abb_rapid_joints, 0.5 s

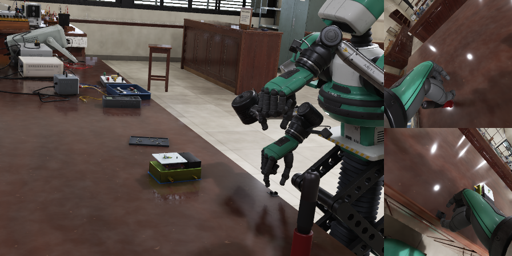R joints 61 14 -85 119 16 -103 86, 361 85 40, 0 0 -100, 100 8 0, 22, tips 15 21 125, 15 72 125, 6 44 74, -10 40 66, -21 39 60. L joints 65 64 -30 115 64 -92 35, 519 296 277, -1 0 -100, -100 0 1, 19, tips 15 -23 124, 15 -71 126, 6 -44 74, -9 -40 66, -21 -39 59. Torso joints 207. Base. Camera 1098 1225 540, -36 -89 -26, -93 36 8
T_ROB_R: MoveAbsJ [60.8,13.5,-85.5,118.7,15.5,-103.1,86.2], vmax, fine, tool0;
T_ROB_R: g_MoveTo 21.7;
T_ROB_R: Set_thumb [14.8,21.4,124.5];
T_ROB_R: Set_index [15.5,72.5,125.4];
T_ROB_R: Set_middle [6.4,43.9,73.9];
T_ROB_R: Set_ring [-9.5,40.1,65.9];
T_ROB_R: Set_little [-21.1,39.0,59.6];
T_ROB_L: MoveAbsJ [64.8,64.3,-29.6,115.0,63.9,-92.1,35.2], vmax, fine, tool0;
T_ROB_L: g_MoveTo 19.2;
T_ROB_L: Set_thumb [15.2,-22.9,124.1];
T_ROB_L: Set_index [15.1,-70.5,125.8];
T_ROB_L: Set_middle [6.3,-43.7,74.3];
T_ROB_L: Set_ring [-9.5,-40.0,66.3];
T_ROB_L: Set_little [-21.2,-38.9,59.4];
Set_torso [206.9];
Set_base [0.0,0.0,0.0];

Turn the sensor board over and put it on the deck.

T_ROB_R: MoveAbsJ [60.3,13.9,-86.1,118.4,14.8,-102.3,86.4], vmax, fine, tool0;
T_ROB_R: g_MoveTo 22.0;
T_ROB_R: Set_thumb [14.9,21.7,124.5];
T_ROB_R: Set_index [15.4,72.6,125.4];
T_ROB_R: Set_middle [6.4,43.9,74.0];
T_ROB_R: Set_little [-20.8,39.1,59.4];
T_ROB_L: g_MoveTo 19.6;
T_ROB_L: Set_thumb [14.9,-22.3,124.9];
T_ROB_L: Set_index [14.9,-70.7,125.8];
T_ROB_L: Set_middle [6.2,-43.7,74.6];
T_ROB_L: Set_ring [-9.5,-40.1,66.5];
T_ROB_L: Set_little [-20.9,-39.0,59.0];
